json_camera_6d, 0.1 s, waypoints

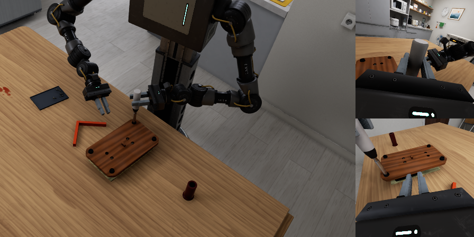R -314 -31 1501, 41 89 -18, -77 24 -59, 16. L -184 -77 1446, -95 13 -28, -28 -74 61, 30. Base. Camera 1250, 17 -66 -73
{"right": {"position": [-0.314, -0.031, 1.501], "rotation": [0.481, -0.383, -0.789, -0.775, 0.236, -0.587], "gripper": 0.016}, "left": {"position": [-0.184, -0.077, 1.446], "rotation": [0.128, -0.654, -0.745, -0.282, -0.744, 0.605], "gripper": 0.030}, "base": [0.000, 0.000, 0.000]}

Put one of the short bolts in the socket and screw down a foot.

{"right": {"position": [-0.320, -0.032, 1.504], "rotation": [0.507, -0.373, -0.777, -0.758, 0.236, -0.608], "gripper": 0.016}, "left": {"position": [-0.184, -0.076, 1.449], "rotation": [0.134, -0.657, -0.742, -0.285, -0.743, 0.606], "gripper": 0.000}, "base": [0.000, 0.000, -0.001]}
